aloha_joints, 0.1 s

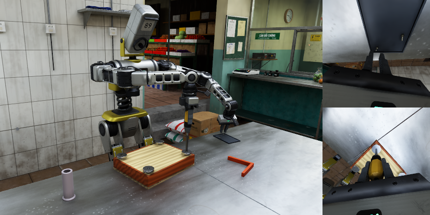R joints 91 6 -87 60 -91 93 -11, 534 -14 230, 0 0 -100, 91 -42 0, 31. L joints 64 61 -90 71 -102 87 -16, 379 483 31, -36 20 -91, -49 -87 0, 18. Torso joints 428. Base. Camera 1338 -854 587, -74 62 -25, 64 77 2
[1.115, 1.058, -1.578, 1.235, -1.780, 1.520, -0.281, 0.16, 1.583, 0.107, -1.525, 1.048, -1.589, 1.619, -0.193, 0.28, 0.428, 0.000, 0.000, 0.000]

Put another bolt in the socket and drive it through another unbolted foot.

[1.115, 1.058, -1.578, 1.234, -1.780, 1.519, -0.281, 0.16, 1.618, 0.103, -1.505, 1.037, -1.569, 1.652, -0.199, 0.00, 0.429, 0.000, 0.000, 0.000]
